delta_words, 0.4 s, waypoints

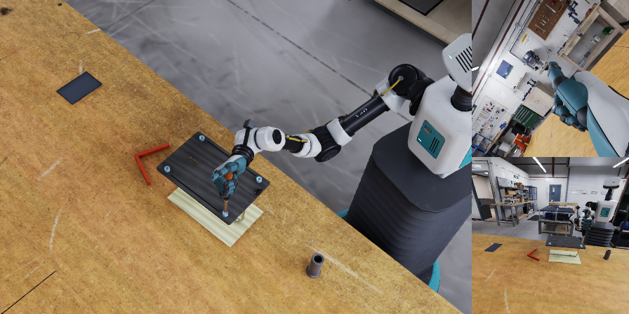R 62 1321 812, 28 -9 -96, -96 -5 -27, 0, tips 54 100 78, 22 32 65, 5 28 62, -11 29 65, -28 37 70. Base. Camera 1703, 4 81 58, 100 -5 0

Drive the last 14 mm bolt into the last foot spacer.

R down 2 tipaway 0t501500500i500503497m500505496r500502495l500500498 B500500500
